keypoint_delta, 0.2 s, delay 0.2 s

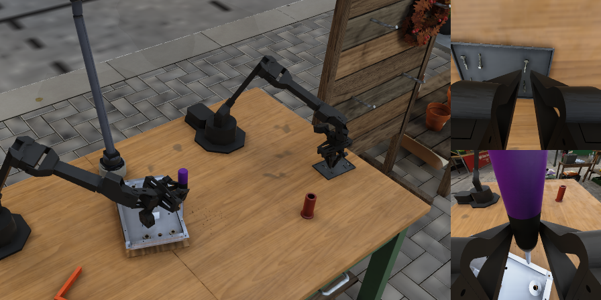R -51 1232 1323, 68 36 64, 69 0 -73, 31. L 504 1397 1678, 1 100 0, -83 0 -56, 12. Camera 2194, 4 63 78, 100 -7 0

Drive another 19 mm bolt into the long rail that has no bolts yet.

R500500500507501493493501507 L500503500505499503497499498
